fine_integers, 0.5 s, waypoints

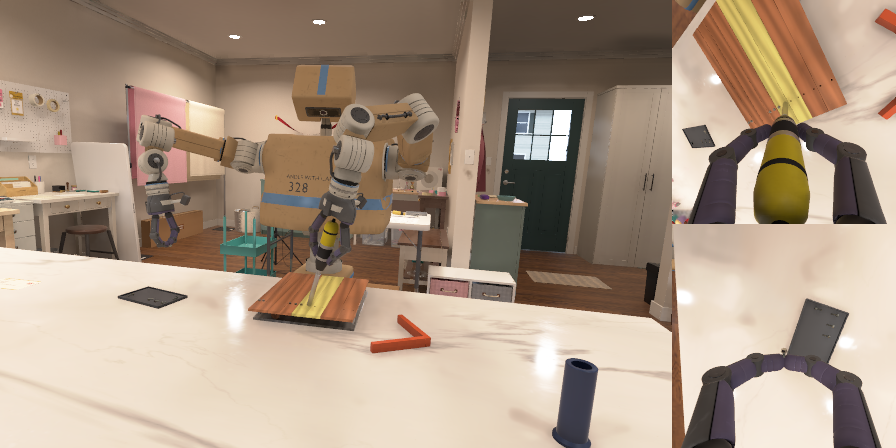R 372 -348 122, 0 17 -99, 100 8 2, 0, tips 0 -7 129, 0 7 130. L 473 127 168, -16 -28 -95, 40 86 -32, 25, tips 0 21 145, 0 -20 146. Base. Camera 1320 361 378, -96 -24 -16, -24 97 4
37153,-34778,12178,-20513,-22213,-1906,0,0,-717,12947,0,661,12988,47261,12747,16844,-6578,-29399,4723,2471,0,2124,14521,0,-2007,14613,0,0,0

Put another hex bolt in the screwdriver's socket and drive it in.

32214,-38462,15035,-23076,-16716,-5069,0,0,-547,12896,0,203,12688,46932,12154,18918,-6638,-29579,4035,970,0,-134,13545,0,1338,12978,1,8,2
